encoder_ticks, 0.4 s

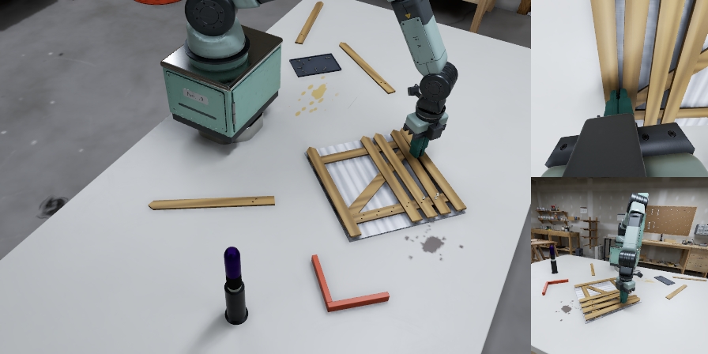R joints -25 63 -11 87 20 33 36, 510 129 34, -1 1 -100, -55 -83 0, 5. Camera 681 -920 958, -36 59 -72, 85 52 0
1768,2763,1920,3043,2275,2418,2454,5

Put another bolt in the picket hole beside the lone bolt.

1768,2755,1919,3049,2274,2420,2454,5
